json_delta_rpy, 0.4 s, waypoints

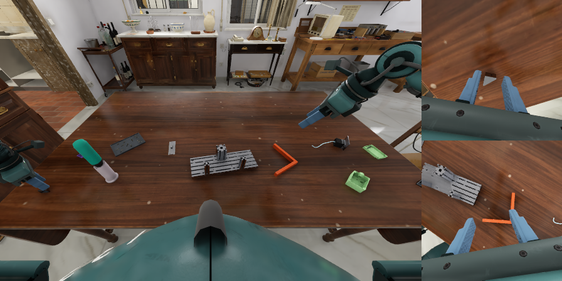R 480 -315 260, 30 29 -91, 71 -71 1, 60. L 370 635 45, -1 -1 -100, -59 -80 1, 38. Base. Head 0 45. Camera 111 0 533, 71 0 -71, 0 -100 0

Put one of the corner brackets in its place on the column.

{"left": {"position": {"x": -0.4, "y": 0.3, "z": -30.4}, "rotation": {"roll": 0.4, "pitch": -0.4, "yaw": 0.0}, "grip": 0.30}}
